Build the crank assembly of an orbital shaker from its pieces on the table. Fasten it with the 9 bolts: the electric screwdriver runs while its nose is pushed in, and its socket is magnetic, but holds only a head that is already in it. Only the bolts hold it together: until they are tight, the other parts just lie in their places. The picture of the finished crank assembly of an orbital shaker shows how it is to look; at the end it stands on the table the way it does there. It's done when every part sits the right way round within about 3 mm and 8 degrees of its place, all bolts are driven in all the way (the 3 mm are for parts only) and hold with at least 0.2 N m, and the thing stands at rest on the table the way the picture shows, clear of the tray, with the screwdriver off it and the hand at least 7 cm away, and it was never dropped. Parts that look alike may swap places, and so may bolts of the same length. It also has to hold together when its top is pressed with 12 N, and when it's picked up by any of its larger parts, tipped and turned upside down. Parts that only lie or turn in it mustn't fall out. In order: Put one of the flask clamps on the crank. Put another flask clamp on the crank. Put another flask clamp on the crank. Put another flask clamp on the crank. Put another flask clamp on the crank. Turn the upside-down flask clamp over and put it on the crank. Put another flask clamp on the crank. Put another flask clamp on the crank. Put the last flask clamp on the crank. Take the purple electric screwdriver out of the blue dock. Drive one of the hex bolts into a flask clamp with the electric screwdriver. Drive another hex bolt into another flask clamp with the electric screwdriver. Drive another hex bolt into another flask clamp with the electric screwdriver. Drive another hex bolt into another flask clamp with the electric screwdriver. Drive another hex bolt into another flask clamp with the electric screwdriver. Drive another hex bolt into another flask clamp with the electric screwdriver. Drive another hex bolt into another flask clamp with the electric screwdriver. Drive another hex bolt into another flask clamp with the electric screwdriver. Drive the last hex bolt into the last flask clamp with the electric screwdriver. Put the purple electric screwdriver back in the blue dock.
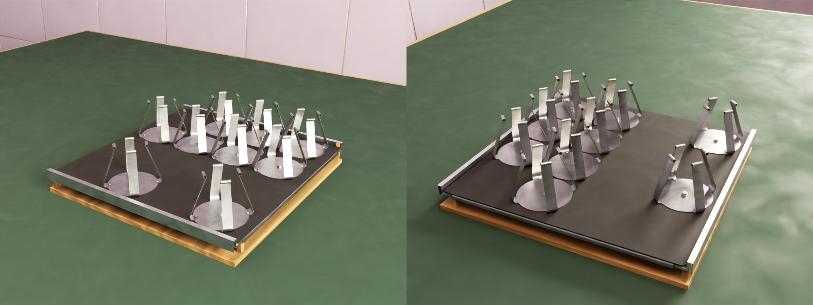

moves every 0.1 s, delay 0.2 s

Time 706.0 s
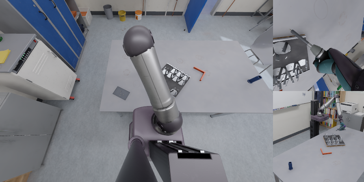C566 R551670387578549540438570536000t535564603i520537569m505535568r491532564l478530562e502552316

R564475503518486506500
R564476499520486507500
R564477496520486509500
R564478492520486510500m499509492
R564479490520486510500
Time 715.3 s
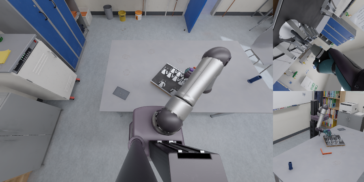C566 R620670382529511595405513528000t535564603i520537568m505536568r491532564l478531561e590579326

R498500500m500509492
R498500502
Rl500508487
hold
R499499500
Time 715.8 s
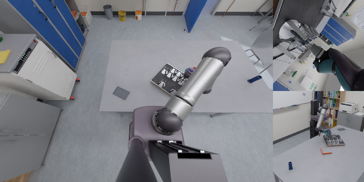C566 R619670381529510595405513528000t535564603i520537568m506535568r491532564l478531561e590579326

hold
R499499499
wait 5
Rm500509493
hold
Re498504504
hold
hold
hold
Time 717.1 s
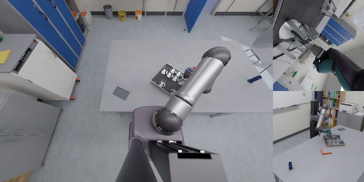C566 R619670382529511595405513527000t535564603i520537568m506536568r491532564l478531561e589579326

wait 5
Rl501509487
hold
hold
hold
R499500499
R500501499
R500503499
hold
hold
Rl500509487
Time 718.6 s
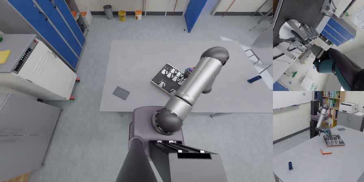C566 R619670382529511595405513527000t535564603i520537568m506536568r491532564l478531561e589580327

R499502499r499510492
hold
R500502500i501507489
hold
hold
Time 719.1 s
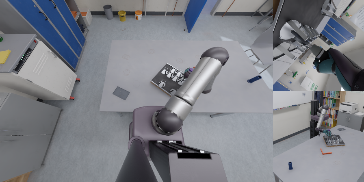C566 R619670382529511595405513527000t535564603i520537568m506536568r491532564l478531561e589580327

hold
R499502499
hold
hold
hold
